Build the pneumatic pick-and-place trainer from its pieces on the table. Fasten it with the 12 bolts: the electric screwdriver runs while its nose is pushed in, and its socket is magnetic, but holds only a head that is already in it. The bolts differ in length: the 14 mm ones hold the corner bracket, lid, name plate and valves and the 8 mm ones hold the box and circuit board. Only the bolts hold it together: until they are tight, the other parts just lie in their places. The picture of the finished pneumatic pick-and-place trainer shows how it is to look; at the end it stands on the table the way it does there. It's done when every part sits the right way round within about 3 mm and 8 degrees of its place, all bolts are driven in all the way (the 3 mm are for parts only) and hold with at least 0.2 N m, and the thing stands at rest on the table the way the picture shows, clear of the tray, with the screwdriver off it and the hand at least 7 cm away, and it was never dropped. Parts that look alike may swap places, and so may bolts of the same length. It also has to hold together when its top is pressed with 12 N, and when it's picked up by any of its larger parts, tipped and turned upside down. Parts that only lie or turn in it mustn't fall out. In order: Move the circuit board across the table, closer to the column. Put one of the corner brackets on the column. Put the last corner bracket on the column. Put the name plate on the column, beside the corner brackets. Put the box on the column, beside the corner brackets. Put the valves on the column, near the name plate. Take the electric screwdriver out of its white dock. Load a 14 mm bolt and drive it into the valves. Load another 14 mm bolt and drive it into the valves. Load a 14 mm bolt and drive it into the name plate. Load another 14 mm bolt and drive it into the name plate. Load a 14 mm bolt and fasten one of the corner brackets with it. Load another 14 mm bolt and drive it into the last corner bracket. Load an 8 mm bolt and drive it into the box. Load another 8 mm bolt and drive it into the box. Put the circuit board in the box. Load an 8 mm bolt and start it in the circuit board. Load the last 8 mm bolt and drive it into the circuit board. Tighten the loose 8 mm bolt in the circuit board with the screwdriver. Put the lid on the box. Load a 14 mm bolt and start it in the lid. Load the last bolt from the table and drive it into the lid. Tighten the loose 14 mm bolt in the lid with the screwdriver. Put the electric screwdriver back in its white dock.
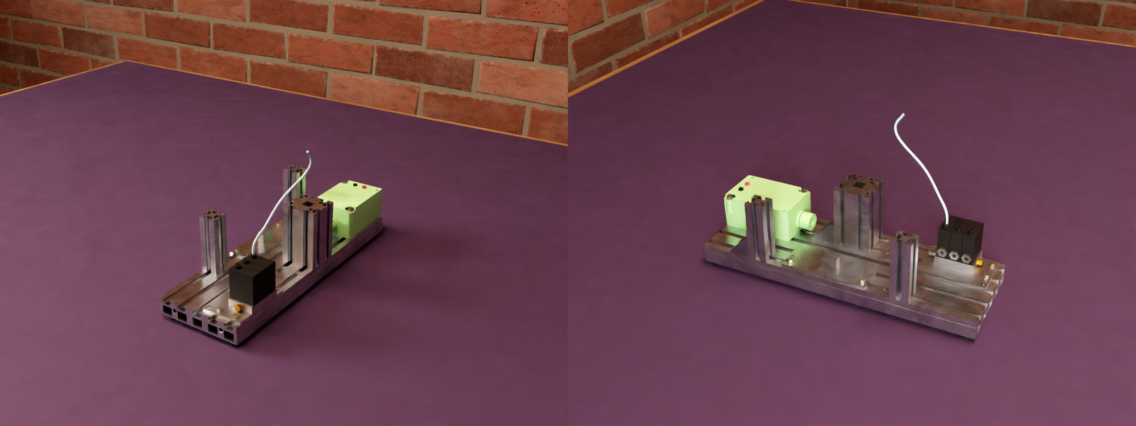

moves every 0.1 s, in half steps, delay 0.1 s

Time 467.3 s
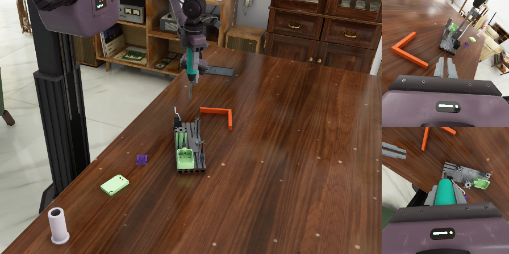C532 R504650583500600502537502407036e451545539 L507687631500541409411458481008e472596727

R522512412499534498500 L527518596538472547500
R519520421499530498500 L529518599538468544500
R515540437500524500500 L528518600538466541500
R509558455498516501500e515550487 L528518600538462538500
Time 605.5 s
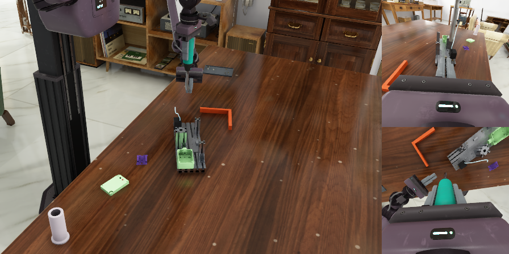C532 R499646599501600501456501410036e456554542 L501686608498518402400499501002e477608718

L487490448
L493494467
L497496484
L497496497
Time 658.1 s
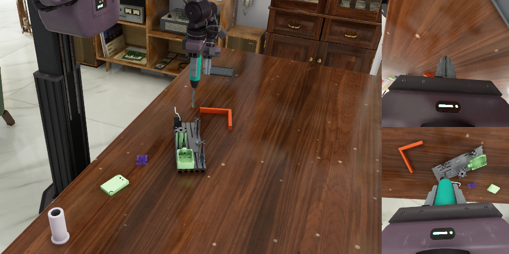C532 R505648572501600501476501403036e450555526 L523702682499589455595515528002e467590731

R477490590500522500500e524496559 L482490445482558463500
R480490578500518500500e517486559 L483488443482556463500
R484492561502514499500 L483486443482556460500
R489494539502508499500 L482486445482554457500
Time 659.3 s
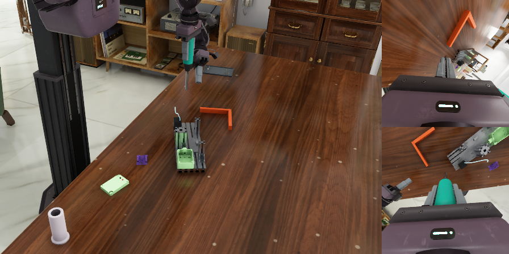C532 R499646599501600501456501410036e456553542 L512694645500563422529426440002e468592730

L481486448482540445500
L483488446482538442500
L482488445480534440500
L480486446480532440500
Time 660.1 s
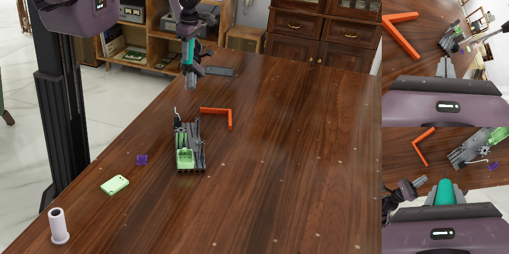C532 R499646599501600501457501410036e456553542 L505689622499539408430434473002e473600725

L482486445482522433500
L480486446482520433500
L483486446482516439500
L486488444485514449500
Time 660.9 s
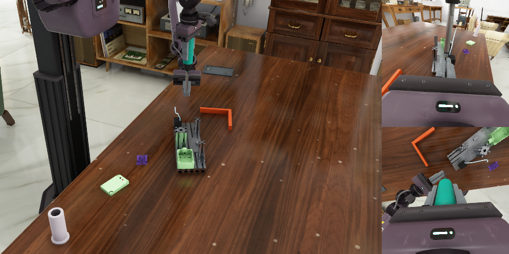C532 R499646599501600501457501410036e456553542 L499685599498520402400501502002e480610714

L496496498
L497496500
hold
hold
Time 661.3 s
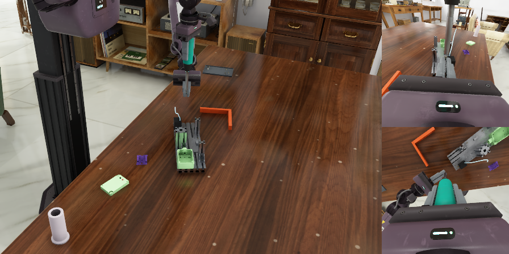C532 R499646599501600501457501410036e456553542 L499685598498520402400501502002e480610714

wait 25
L497496500
L496490498
L496488498
L496488498
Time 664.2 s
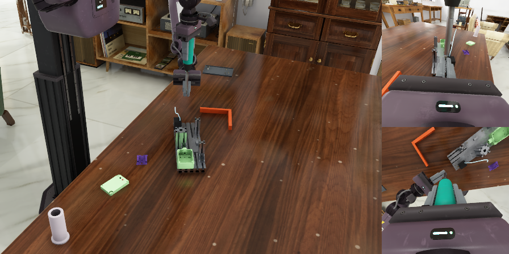C532 R499646599501600501457501410036e456553542 L499684598498520402400501502002e480610714

L499490498
L499492498
hold
hold
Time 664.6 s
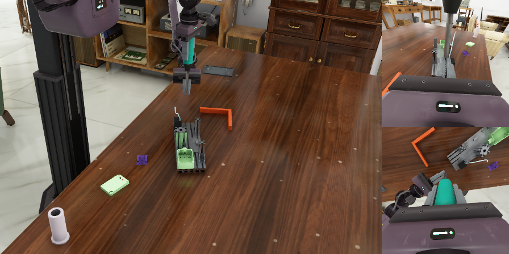C532 R499646599501600501457501410036e456553542 L499682598498520402400501502002e480609715

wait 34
L499494498
hold
L497494500497500500500
L496496501
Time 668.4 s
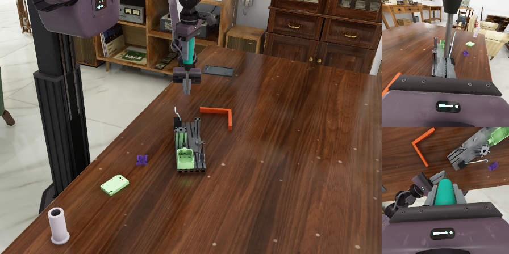C532 R499645599501600501457501410036e456552542 L499682598498521402400501502002e480609715

L496496501
L494496500
hold
L495496497
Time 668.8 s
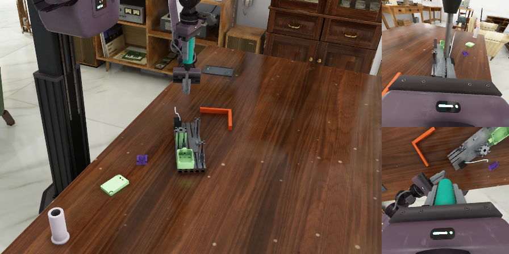C532 R499645599500600501457501410036e456552542 L499682599498520402400501502002e480609715

L498496494
L499496496
L502496499
L501496502
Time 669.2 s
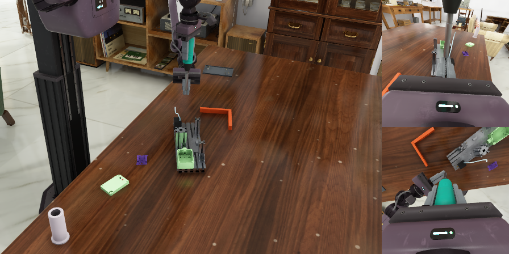C532 R499645598500600500457501410036e456552542 L499682598498520402400501502002e480609715

L500494503
L497496503
L493496501
L492496499
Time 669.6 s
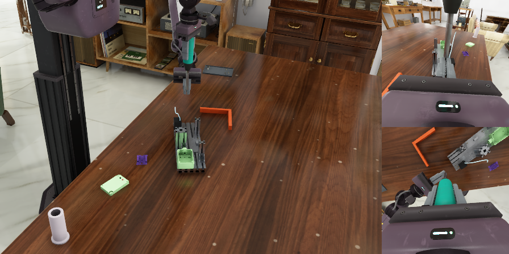C532 R499645599501600501456502410036e456552542 L499682599498520402400501502002e480609715

L493496498
L495496497
L498496494
L500496494
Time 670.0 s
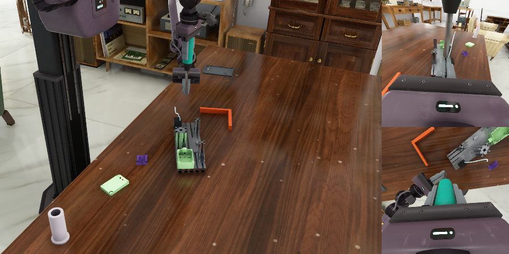C532 R499645599500600501457501410036e456553542 L498682598498520402400501502002e480609715

L503496497
R497500500502492499500
R496500501502476499500 L496494501
R496500501503462500500e498488507
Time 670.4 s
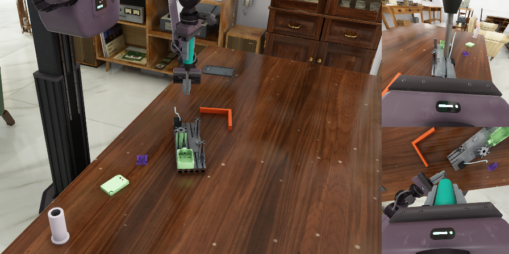C532 R499645598501600500459501409036e456552542 L499682598498520402400501502002e480609715

R496500501502458499500
R496500501502458499500
R497500500500458500500 L496496498
R497500500500458500500
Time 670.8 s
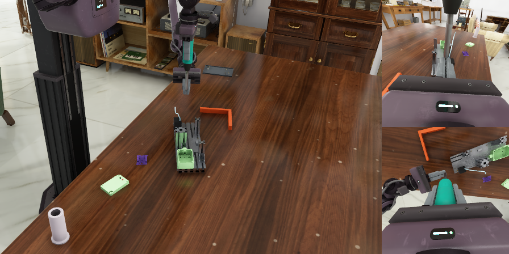C532 R499645599500600501488501401036e455549543 L499682598498520402400501502001e480609715

R497500500502458499500
R497500500502458499500
R497500500502458499500
R497500500502458499500
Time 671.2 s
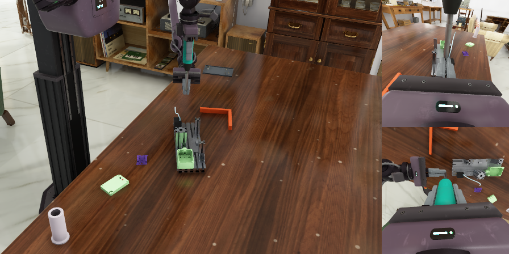C532 R499645599500600501520501402036e454547545 L499682598498520402400501502001e480609715

R497500500502458499500
R497500500502458499500
R497500500502458499500
R497500500502472499500
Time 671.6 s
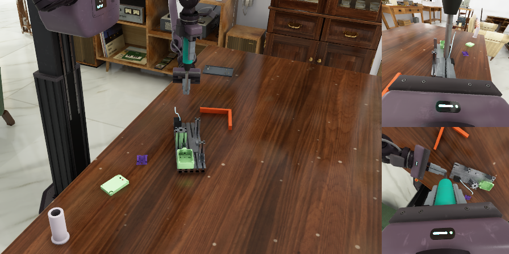C532 R499646599499600501551501414036e453545546 L499682598498520402400501502001e480609715

R497500500502500499500
R497500500502514499500
hold
hold
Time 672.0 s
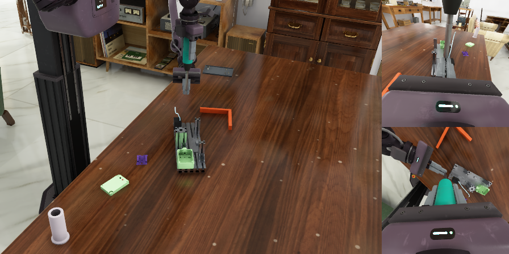C532 R499645599499600501557501418036e453544546 L499682598498520402400501502001e480609715

hold
hold
hold
hold
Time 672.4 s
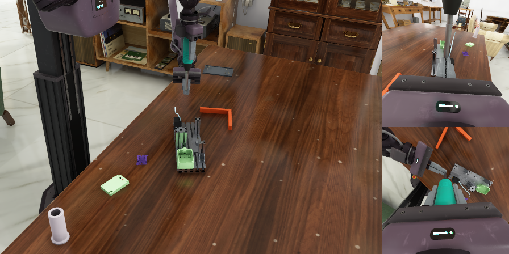C532 R499646599499600501556501417036e453544546 L499682598498520402400501502001e480609715

hold
hold
hold
hold
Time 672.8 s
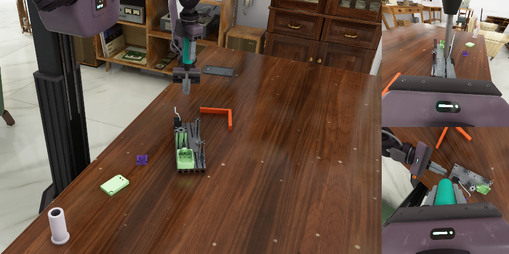C532 R499646599499600501556501417036e453544546 L499682598498520402400501502001e480609715

hold
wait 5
R497498500502504499500
R497498500502518499500e503504503
R497500500502534499500 L497498500
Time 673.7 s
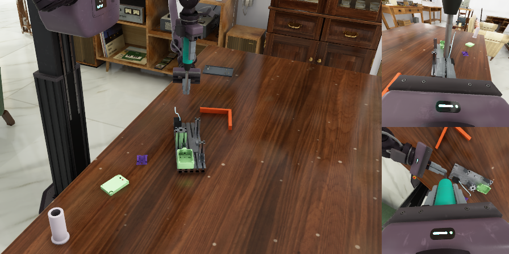C532 R499645599499600501553501415036e453544546 L499682598498520402400501502002e480609715

R497500500502542499500
R497500500502542499500
R499498498503542500500
R499498498502542499500
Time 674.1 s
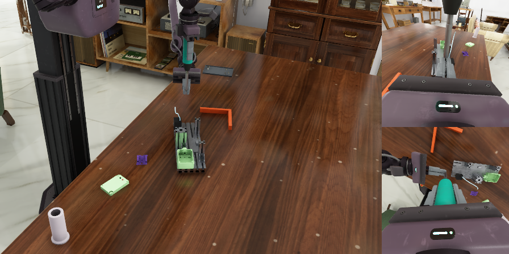C532 R499646599500600501525501403036e454546545 L499682598498520402400501502002e480609715

R497498500500542500500
R497500500502542499500
R497498500502542499500
R499496498502542499500
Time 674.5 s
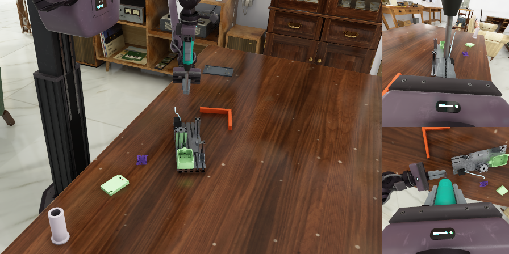C532 R499646599500600501492501400036e455549544 L499682599498519402400501502001e480609715

R499498498502540499500
R499498498502540499500
R497496497500542500500e503508500
R496496498500538500500
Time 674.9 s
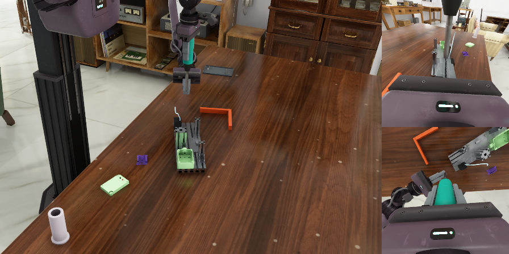C532 R499646599500600501461501408036e456552542 L499682598498519402400501502001e480609715

R497496500500512497500
R497496500500488497500 L499498498
hold
R497498500500494500500 L496496498
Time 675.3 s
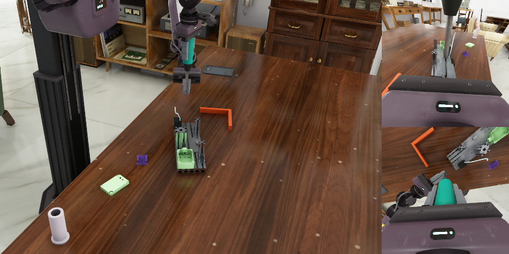C532 R499646599501600501455501411036e456552542 L499682598498519402400501502002e480609715

hold
R497498500502500499500
hold
hold
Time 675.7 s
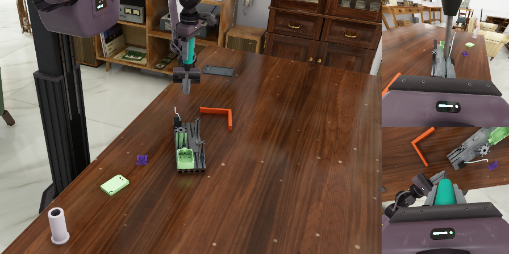C532 R499646599500600501456501410036e456552542 L499681598498520402400501502002e480609715

hold
hold
R497498500
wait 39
L499496498
L499496498500500500514
L497496497502500499510
L496496498
hold
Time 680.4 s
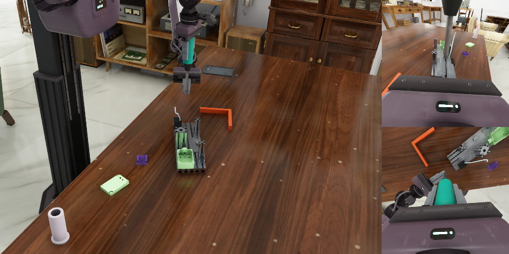C532 R499646599501600501456501410036e456552542 L499681598498520402400501502002e480609715

hold
hold
hold
hold
hold
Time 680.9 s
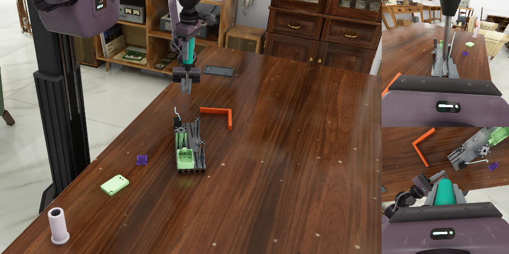C532 R499646599501600501456501410036e456552542 L499681598498520402400501502012e480608715

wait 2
L497500505
L497506515498500501503
R497498490500498500500 L502508536502498506497
R498496476500494500500 L506506556507494518500
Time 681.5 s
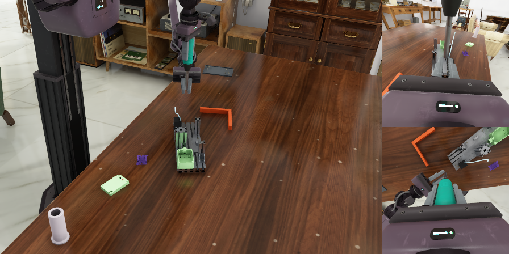C532 R499646599501600501456501410036e456553542 L499682600498520402400501502012e479608716

R498496452500490500500 L515506566515490532500
R497498426499484498500 L525512569522486550500
R497500405499480498500 L532514568525482560500
R500498395500478500500e466486442 L535514568527478559500
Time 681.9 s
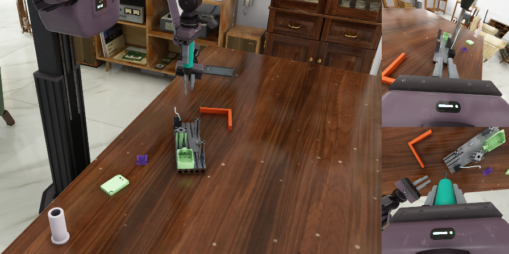C532 R499646589501600501464501407036e453552535 L503684614499530405403476493007e475602723

R500496392500476500500 L535514568527474556500
R497496395500476500500 L535518568527472556500
R495498396500476500500 L535516568527468556500
R495500393500476500500e462492459 L534512571526464554500
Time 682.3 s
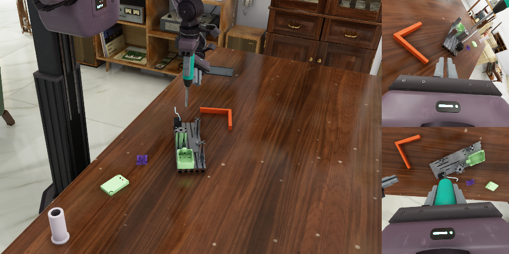C532 R499647566500600501481501402036e444549522 L511688629499548412426441468008e472595727

R494512397500478500500 L533512569526464552500
R496528406499478498500 L533514569527462550500
R496550419499480498500e490544464 L535514568528458548500
R498570430500484500500e497568463 L533514569526456546500
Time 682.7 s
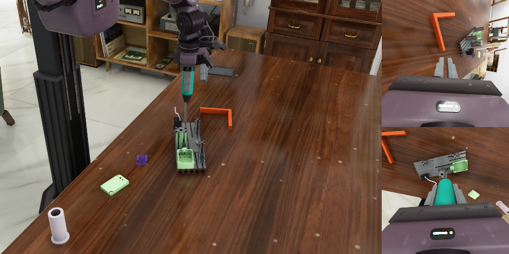C532 R499650543500600501499501400036e437549513 L519691645500564423467427439008e470592729

R497578450500490500500 L533512569526454543500
R496574474500494500500 L531512570527452540500e512494492
R496554493e512546495 L533512572527448538500
R496532501 L531514573526448536500
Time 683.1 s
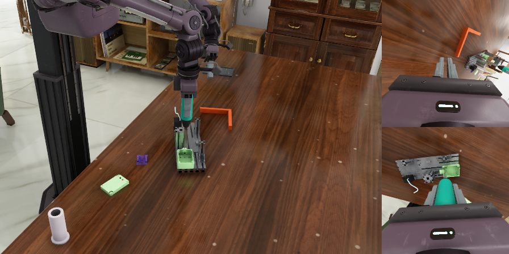C532 R499667532500600501508501400036e437562507 L527694660500578438516439423008e471590728

R497516500 L530514572526446533500
L532510568526444530500
L532510568526444528500
L534510571528442526500
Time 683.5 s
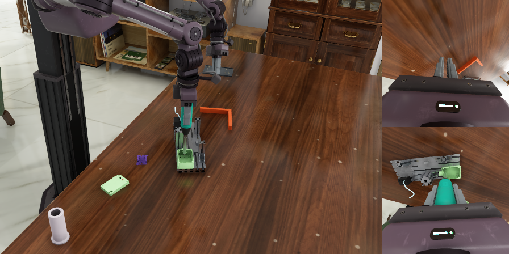C532 R499672532500600501508501400036e438567506 L534698677501589454561463430008e474591727

L533510572527440522500
L531510573527438519500e529506472
L528510573527438516500
L531510570526438512500
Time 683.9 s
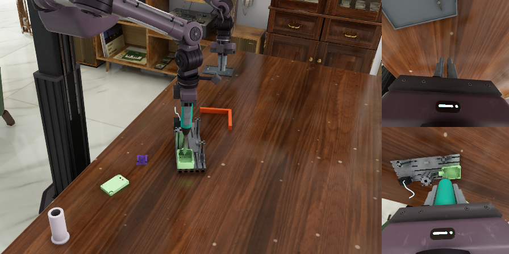C532 R499672532500600501508501400036e438566506 L542701693501596474592489462008e479593722

L530512569526438509500
L532512568525440505500
L525516557521450503500
L516520544515464503500
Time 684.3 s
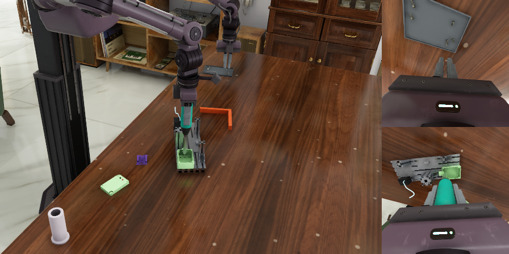C532 R499672532500600501508501400036e438566506 L550704709501600493600499508008e484596716

L508522525510478499500
R496496498 L502522509504492499500
L498514501
L496504498
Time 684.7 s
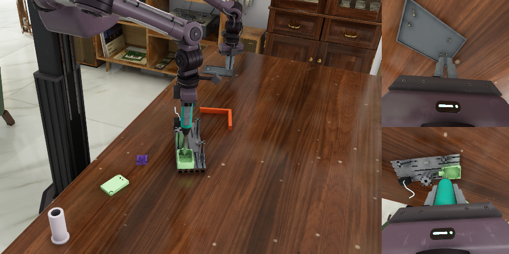C532 R499672532500600501508501400036e438566506 L553709716501600501596499526008e488601709

hold
hold
hold
hold
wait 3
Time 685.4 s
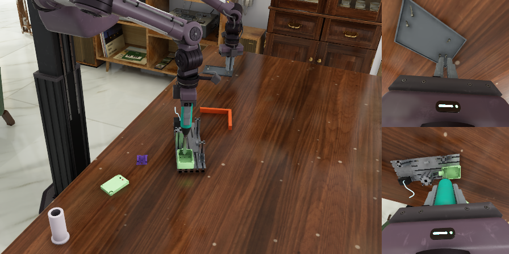C532 R499672532500600501508501400036e438566506 L553710716501600501597499526008e488601708

hold
hold
hold
hold
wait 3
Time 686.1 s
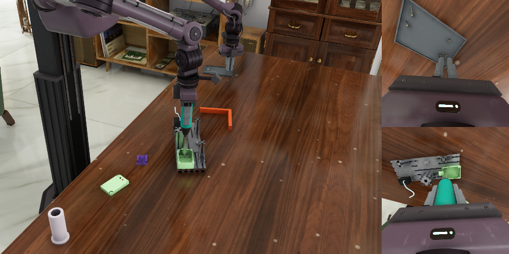C532 R499672532500600501508501400036e438566506 L553710716501600501597499526008e488601708

hold
hold
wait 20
R499500498
R499504496
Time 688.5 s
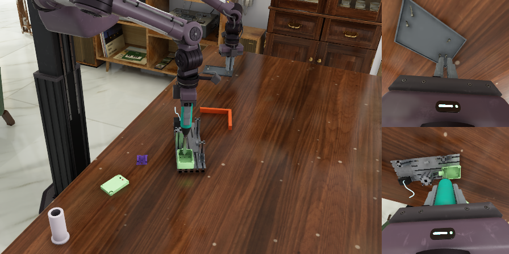C532 R499672532500600501508501400036e438566506 L553710716501600501597499526008e488601708

R499506496
R499504496
hold
R499500498
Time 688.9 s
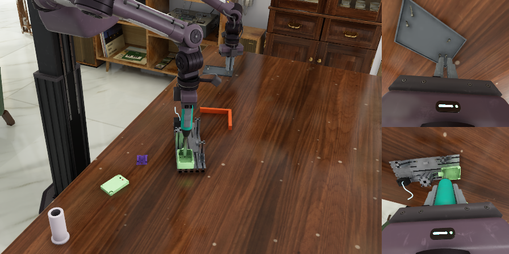C532 R499674531500600501508501400036e438567506 L553710715501600501597499526008e488601708

R497502500
R496502498
R496502498
hold
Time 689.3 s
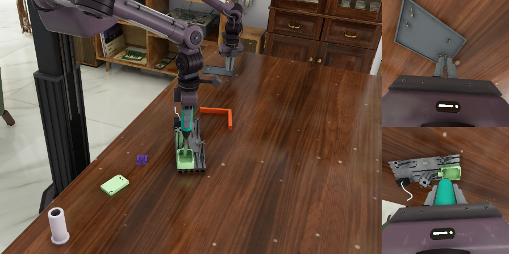C532 R499675531500600501508501400036e439568507 L553710716501600501597499526008e488601708

hold
hold
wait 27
R499498498
R499502498
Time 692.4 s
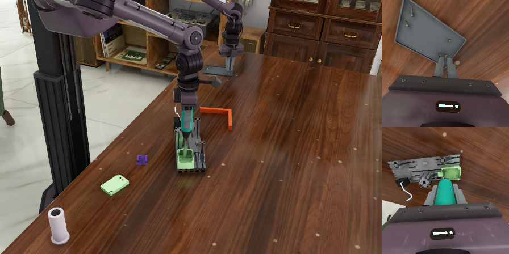C532 R500675531500600501508501400036e439568507 L553710716501600501597499526008e488601708

R497504500
hold
R494504500500498497500
R495506497
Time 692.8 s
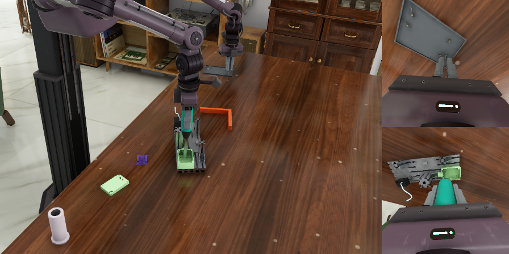C532 R499676531500600501508501400036e439568507 L553710716501600501597499526008e488601708

hold
R499506496
R500506497
hold
